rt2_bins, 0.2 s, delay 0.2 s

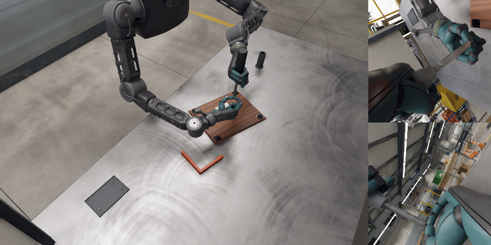R 536 -63 181, -30 92 24, 95 31 2, 0, tips 18 39 106, 20 52 107, 7 45 63, -11 43 55. L 600 -85 305, 96 -15 -22, 22 92 33, 0, tips 36 -65 101, 20 -35 72, 5 -34 71, -9 -30 68. Base. Camera 936 -801 962, -45 47 -76, 72 69 0

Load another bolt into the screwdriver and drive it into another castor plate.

0 128 128 128 128 128 128 255 128 128 128 128 128 128 128 128 128 128 128 128 128 128 128 128 128 128 255 128 128 128 128 128 128 128 128 128 128 128 128 128 128 128
